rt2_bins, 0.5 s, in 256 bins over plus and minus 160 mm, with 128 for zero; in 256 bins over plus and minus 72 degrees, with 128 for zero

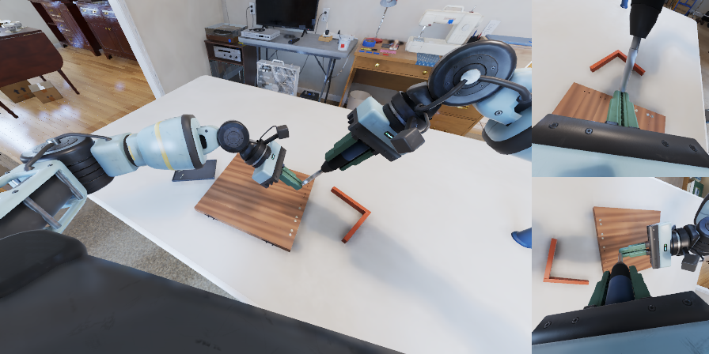R 511 -65 983, 0 50 -87, 0 87 50, 32. L 510 9 875, 0 -79 -62, -100 0 0, 2. Base. Head 14 50. Camera 206 19 1254, 62 16 -77, 24 -97 0

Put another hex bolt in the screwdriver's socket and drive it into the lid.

0 129 131 124 128 128 128 255 128 128 128 128 128 128 254 128 128 128 128 128
